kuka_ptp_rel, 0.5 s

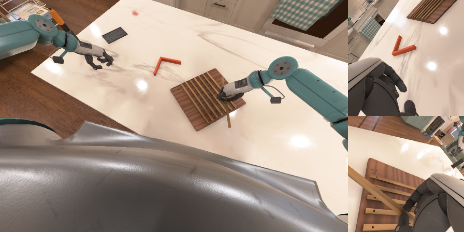R joints 62 44 -68 95 96 -66 -61, 448 -148 68, 0 1 -100, -17 99 0, 0, tips 17 35 106, 19 54 108, 6 43 69. L joints 70 78 -81 80 123 -50 -66, 473 460 91, 0 0 -100, -64 77 1, 10, tips 18 -29 106, 17 -65 108, 6 -44 74. Torso joints 279. Base. Head 15 69. Camera 133 14 548, 35 9 -93, 25 -97 0

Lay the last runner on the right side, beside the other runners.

R: PTP_REL {A1 4.89, A2 -17.66, A3 -3.96, A4 -8.82, A5 1.71, A6 -13.69, A7 -14.70}
R: GRIP(0.2)
L: GRIP(10.3)
